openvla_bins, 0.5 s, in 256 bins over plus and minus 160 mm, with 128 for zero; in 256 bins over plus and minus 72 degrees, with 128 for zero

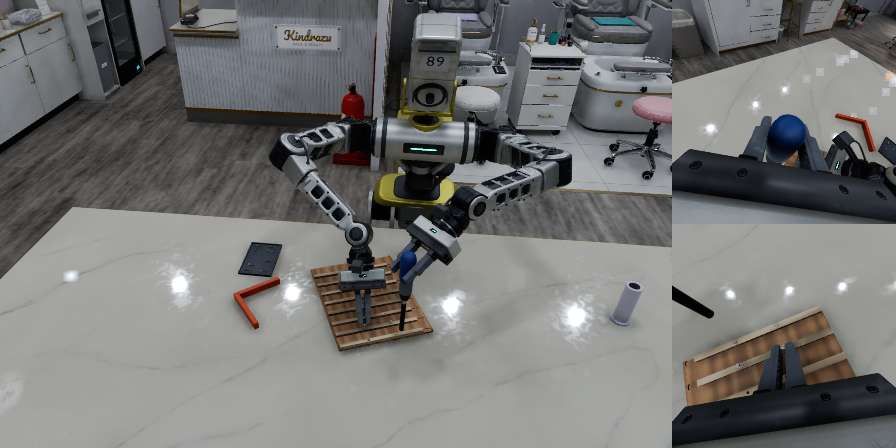R 69 233 1255, 5 100 -5, -100 5 -8, 6. L 140 101 1085, -71 70 -9, -56 -47 68, 34. Base. Camera 940, 0 -82 -57

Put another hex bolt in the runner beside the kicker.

128 131 130 128 128 128 0 128 128 128 128 128 128 1 128 128 128
